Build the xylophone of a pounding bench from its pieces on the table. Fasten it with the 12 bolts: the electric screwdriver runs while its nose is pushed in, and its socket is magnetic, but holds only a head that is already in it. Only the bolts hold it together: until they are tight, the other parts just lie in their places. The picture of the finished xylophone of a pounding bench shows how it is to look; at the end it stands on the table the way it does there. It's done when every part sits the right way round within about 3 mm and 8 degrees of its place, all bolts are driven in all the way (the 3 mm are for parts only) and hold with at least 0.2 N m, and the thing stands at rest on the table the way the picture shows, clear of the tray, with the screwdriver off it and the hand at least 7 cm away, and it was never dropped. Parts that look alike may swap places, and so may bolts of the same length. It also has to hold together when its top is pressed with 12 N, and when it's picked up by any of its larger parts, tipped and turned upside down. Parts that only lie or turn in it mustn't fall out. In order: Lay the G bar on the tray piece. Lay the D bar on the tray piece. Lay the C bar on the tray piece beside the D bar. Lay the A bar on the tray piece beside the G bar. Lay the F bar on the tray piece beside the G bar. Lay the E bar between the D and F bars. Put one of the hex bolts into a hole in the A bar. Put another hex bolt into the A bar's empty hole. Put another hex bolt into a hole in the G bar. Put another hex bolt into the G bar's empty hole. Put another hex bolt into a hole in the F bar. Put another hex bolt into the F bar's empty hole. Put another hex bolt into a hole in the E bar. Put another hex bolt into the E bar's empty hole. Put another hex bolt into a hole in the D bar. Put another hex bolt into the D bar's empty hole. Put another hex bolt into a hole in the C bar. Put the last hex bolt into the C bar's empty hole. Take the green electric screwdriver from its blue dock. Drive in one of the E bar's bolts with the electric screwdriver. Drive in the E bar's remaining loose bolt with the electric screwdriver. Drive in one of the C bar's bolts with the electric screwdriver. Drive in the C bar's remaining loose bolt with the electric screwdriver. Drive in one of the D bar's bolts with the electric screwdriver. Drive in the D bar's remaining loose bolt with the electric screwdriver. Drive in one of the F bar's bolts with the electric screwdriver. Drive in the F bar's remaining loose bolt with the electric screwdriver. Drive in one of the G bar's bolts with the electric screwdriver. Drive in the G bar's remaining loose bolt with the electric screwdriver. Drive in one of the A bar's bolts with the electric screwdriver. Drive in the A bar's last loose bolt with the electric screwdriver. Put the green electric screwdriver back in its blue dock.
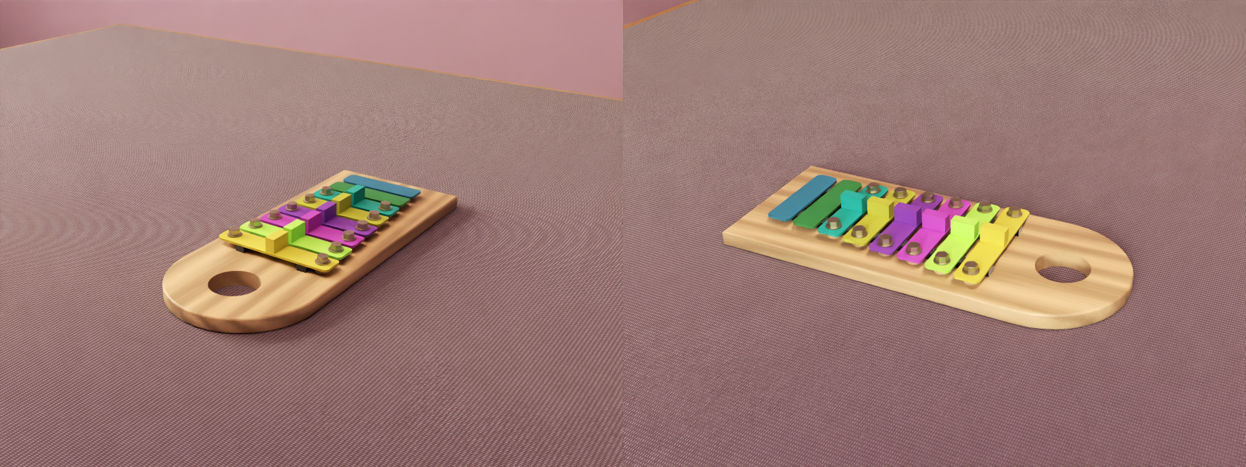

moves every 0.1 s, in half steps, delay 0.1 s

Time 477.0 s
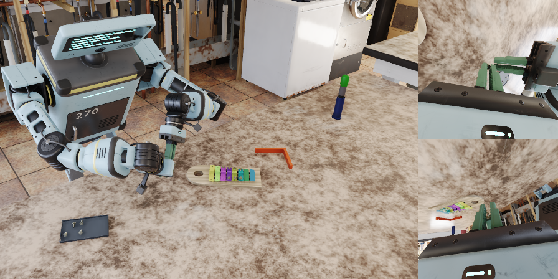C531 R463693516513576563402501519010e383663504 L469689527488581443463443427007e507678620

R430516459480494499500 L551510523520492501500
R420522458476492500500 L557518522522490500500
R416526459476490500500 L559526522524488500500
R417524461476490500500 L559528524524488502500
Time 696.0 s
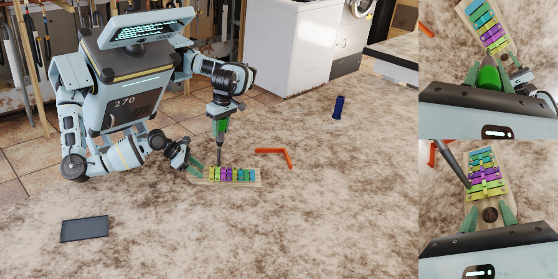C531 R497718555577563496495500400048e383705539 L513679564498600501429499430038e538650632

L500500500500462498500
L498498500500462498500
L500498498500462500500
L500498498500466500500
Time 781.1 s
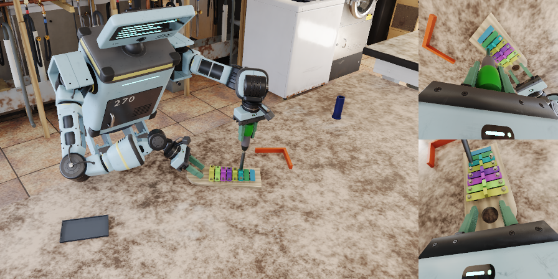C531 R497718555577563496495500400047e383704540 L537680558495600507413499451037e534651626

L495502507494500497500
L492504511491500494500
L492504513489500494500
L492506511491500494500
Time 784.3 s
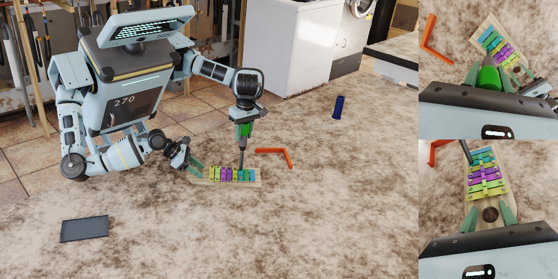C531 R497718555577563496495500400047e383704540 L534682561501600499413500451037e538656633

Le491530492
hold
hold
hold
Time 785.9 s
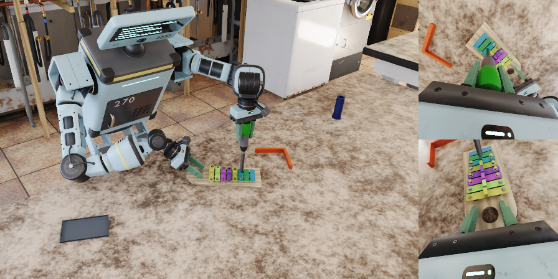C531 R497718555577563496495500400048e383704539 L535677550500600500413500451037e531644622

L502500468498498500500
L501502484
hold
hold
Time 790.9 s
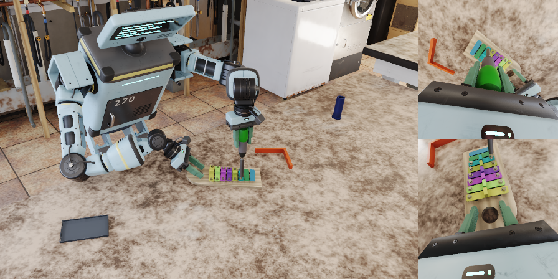C531 R497718555577563496495500400048e383704540 L532678544506600504406507467037e525642616

L502506500
L502506500500502500500
L502504500502512500500
L500504500502526502500
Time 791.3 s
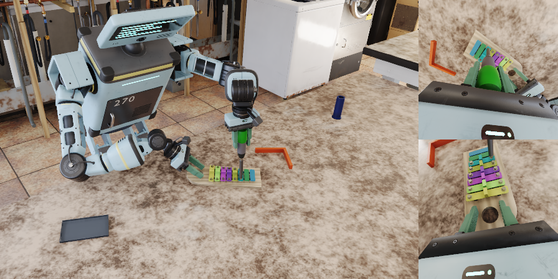C531 R497718555577563496495500400047e383704540 L532680544506600505405507469037e525643616

L500502500502532502500
L500502500502530502500
L500502500502518500500
L500502500500506500500
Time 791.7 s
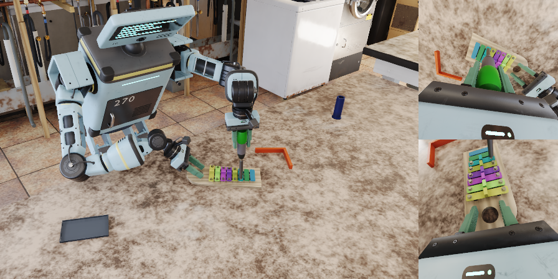C531 R497718555577563496495500400047e383704540 L532680544506600504401506490037e525643616

hold
hold
Le490534490
hold
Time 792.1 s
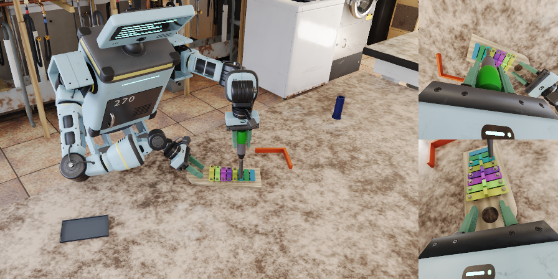C531 R497718555577563496495500400047e383704540 L532680544506600504401506491037e524646616

hold
hold
L506502503497500504500
L512504510492500509500
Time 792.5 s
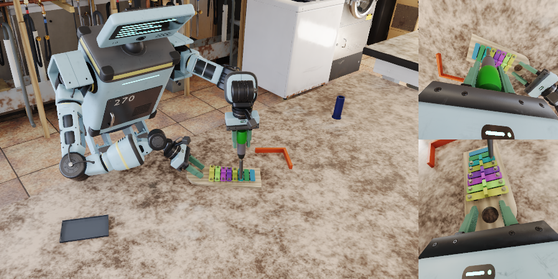C531 R497718555577563496495500400047e383704540 L532680544506600504401506491037e524648616

L516508513490500510500
L511512508
L504514501
L500514498
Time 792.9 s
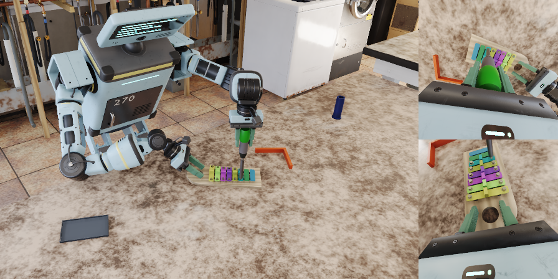C531 R497718555577563496495500400048e383704540 L534681546500600499400500491037e528650620

hold
hold
hold
L502512498
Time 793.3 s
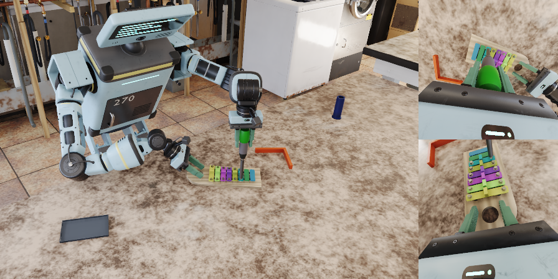C531 R497718555577563496495500400047e383704540 L534681546501600499400501491037e528650620

hold
hold
L502512498
hold
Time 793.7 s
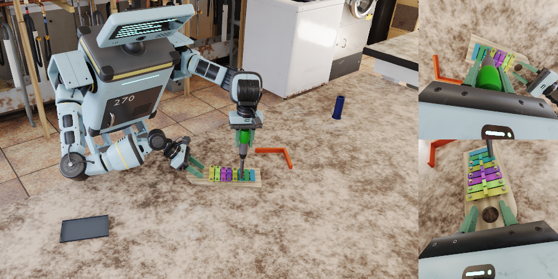C531 R497718555577563496495500400048e383704540 L534681546501600499400500491037e528650620

hold
L502512500
hold
L502512498
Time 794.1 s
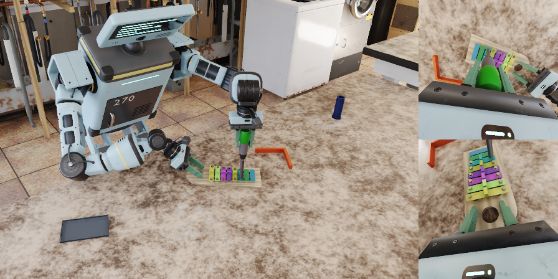C531 R497718555577563496495500400048e383704540 L534682546501600499400500491037e528651620

hold
hold
L502512498
hold
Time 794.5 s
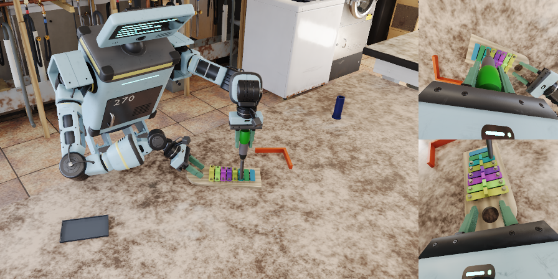C531 R497718555577563496495500400048e383704540 L534682546501600499400500491037e528651620

hold
L502512500
hold
L502512498
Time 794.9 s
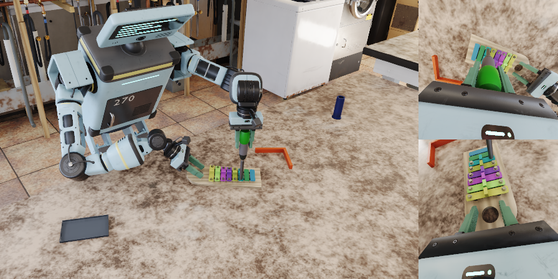C531 R497718555577563496495500400048e383704540 L534682546501600499400500491037e528651620

L502512498
hold
hold
hold
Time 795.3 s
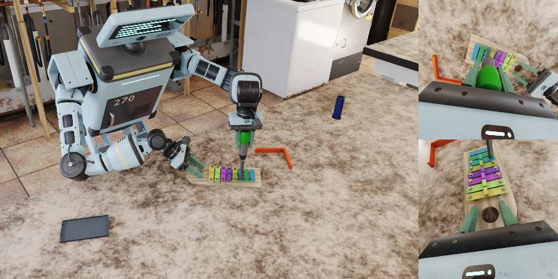C531 R497718555577563496495500400047e383704540 L534682546501600499400501491037e528651620

hold
Le475558479
hold
hold
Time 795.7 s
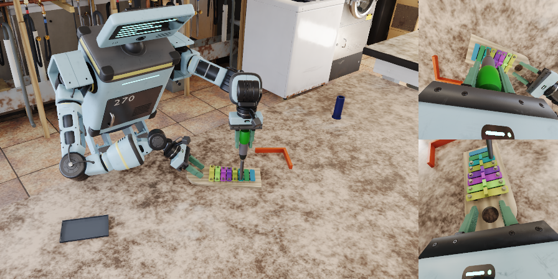C531 R497718555577563496495500400047e383705539 L534682546501600499400501492037e525657617

hold
hold
hold
hold
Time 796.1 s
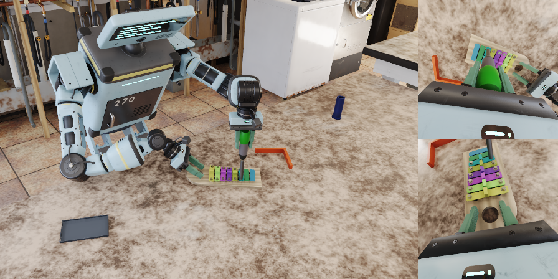C531 R497718555577563496495500400047e383704539 L534682546501600499400500491037e525658617

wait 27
L502506500
L502498500
L502484498e504480501
L502472498
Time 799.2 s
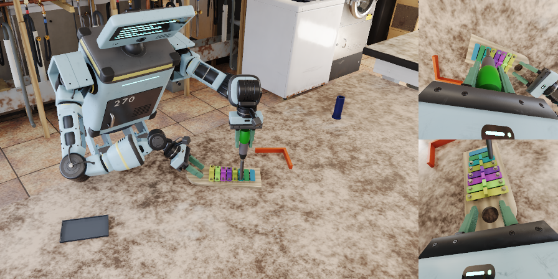C531 R497718555577563496495500400048e383705539 L534681546500600499400500491037e525656617

R498504500 L502452500e502454500
R494498501 L500442500e502446500
R491484503 L500450500
R487466502 L500464500e500466500
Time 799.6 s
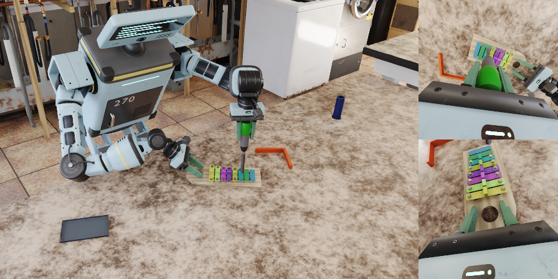C531 R496717555577564496495500400047e383704539 L534671546501600499400501491037e526647617

R484448499 L498474500
R478444500 Le503484505
R471434501
R465430504
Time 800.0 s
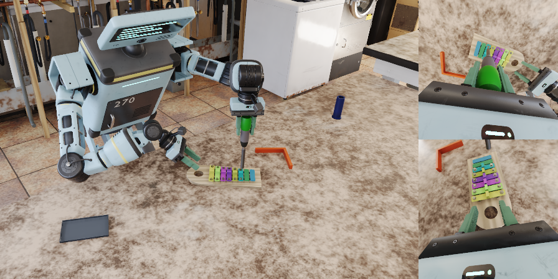C531 R492704555577564496495500400047e383700535 L534668546501600499400501491037e526643617

R457426501
R455424500e488460476 Le502494502
R461436501
R471454503 L500500500
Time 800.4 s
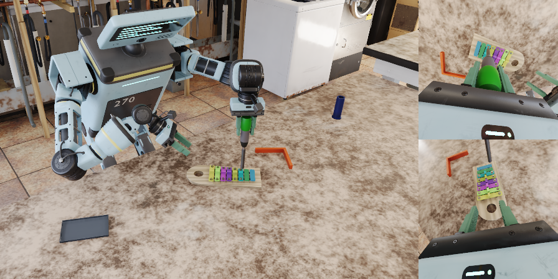C531 R483689556577564496495500400047e380693530 L534668546501600499400501491037e526642618

R483478503
hold
R500500500
hold
hold
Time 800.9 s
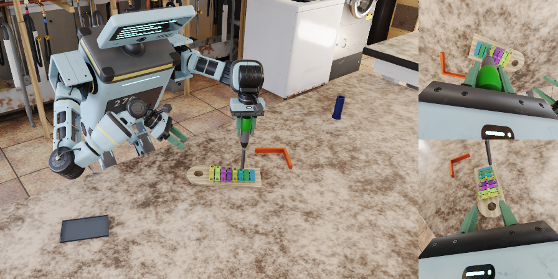C531 R481686556577564496495500400047e380692529 L534669546501600499400501491037e526643618

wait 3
B500501500
B500504500
B500508500
B500512500
B500517500
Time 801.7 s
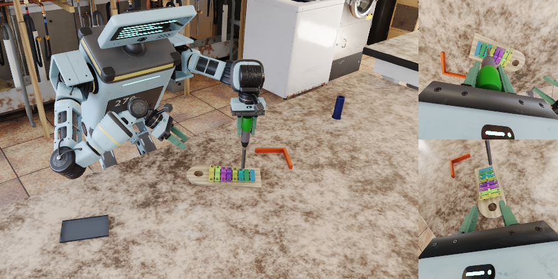C531 R482686557577564496495500400047e382692531 L536669547501600499400501491037e528643619

B500520500
B500524500
B500527500
B500530500
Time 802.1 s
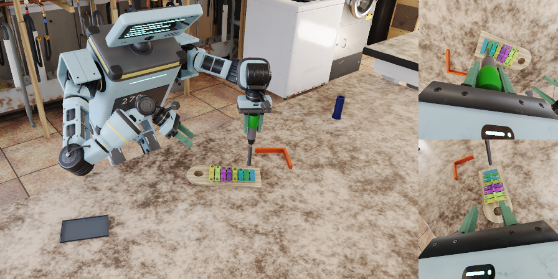C531 R490686563577564496495500400047e390692537 L543669553501600499400501491037e536643626

B500532500
B500534500
B500536500
B500538500
